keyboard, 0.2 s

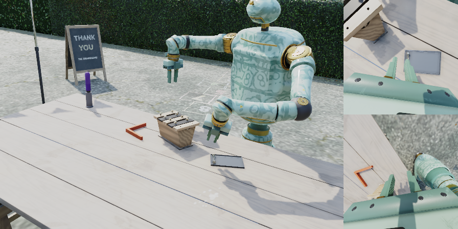R 23 456 1648, 0 100 0, 78 0 63, 34. L 202 580 1169, -9 89 45, 95 21 -23, 21. Base. Camera 692, 2 38 93, 100 -4 0

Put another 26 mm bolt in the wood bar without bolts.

L> d7 f31 s17 i7 q2 l5
